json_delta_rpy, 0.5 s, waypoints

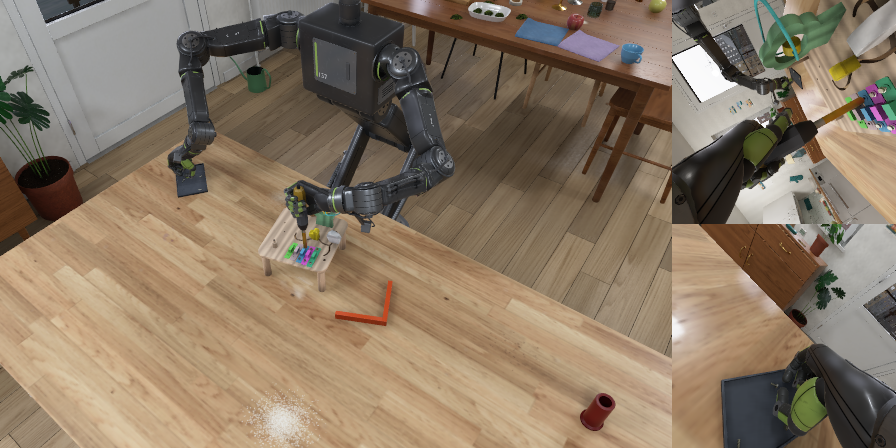R 511 -318 774, 0 0 -100, 20 -98 0, 1, tips 18 35 107, 18 59 108, 6 44 74, -10 40 66, -22 39 59. L 623 232 997, 83 -47 -30, 51 86 7, 0, tips 65 -96 79, 21 -31 74, 5 -28 61, -11 -28 56, -27 -35 65. Base. Camera 1253 895 1890, -55 -43 -71, -60 80 -2

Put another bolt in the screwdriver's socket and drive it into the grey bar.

{"right": {"position": {"x": -0.4, "y": -0.1, "z": 0.1}, "thumb": {"thumb_x": 0.0, "thumb_y": 0.1, "thumb_z": 0.0}, "middle": {"middle_x": 0.0, "middle_y": 0.1, "middle_z": 0.2}, "ring": {"ring_x": 0.0, "ring_y": 0.0, "ring_z": 0.1}, "little": {"little_x": 0.4, "little_y": 0.1, "little_z": -0.1}}, "left": {"position": {"x": 0.0, "y": 0.3, "z": -4.2}, "rotation": {"roll": -0.1, "pitch": 0.1, "yaw": 0.0}, "thumb": {"thumb_x": -1.5, "thumb_y": -0.2, "thumb_z": 0.6}, "index": {"index_x": 0.3, "index_y": -0.3, "index_z": -3.8}, "middle": {"middle_x": -0.1, "middle_y": -1.3, "middle_z": -1.7}, "ring": {"ring_x": -0.2, "ring_y": -1.1, "ring_z": -2.9}, "little": {"little_x": -0.1, "little_y": -0.6, "little_z": -2.0}}, "base": {"forward": -0.1, "left": 0.0, "turn_left": 0.0}}
